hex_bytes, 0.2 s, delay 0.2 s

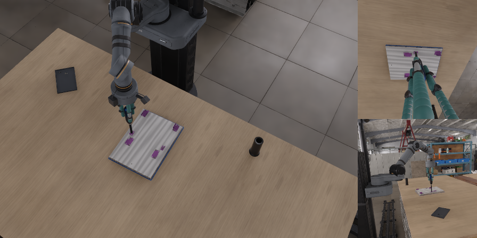R -188 1310 850, -1 100 -1, -31 0 95, 30. Base. Camera 1475, 1 84 54, 100 -2 0

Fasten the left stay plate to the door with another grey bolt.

8077FC828800800800EC5800800800
